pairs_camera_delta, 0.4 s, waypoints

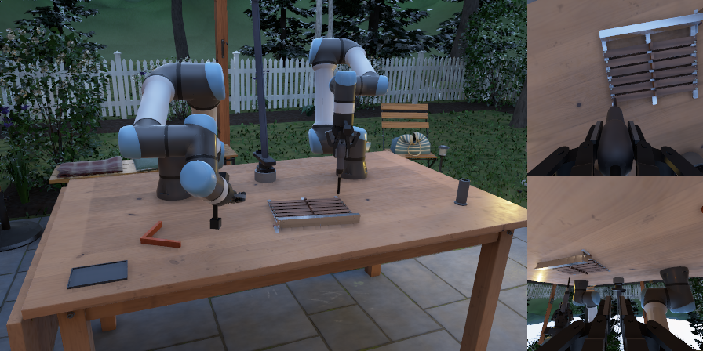R -99 68 1143, 17 22 96, -98 -7 19, 11. L 298 -92 1516, -1 96 28, -100 -1 0, 34. Camera 612, 1 -95 -32

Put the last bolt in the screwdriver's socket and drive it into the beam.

R: position x=+0 y=+0 z=+0 rotation rx=+0.1 ry=+0.0 rz=+0.0 grip=-1 | L: position x=+2 y=+5 z=+3 rotation rx=+0.2 ry=+0.5 rz=-0.2 grip=-10
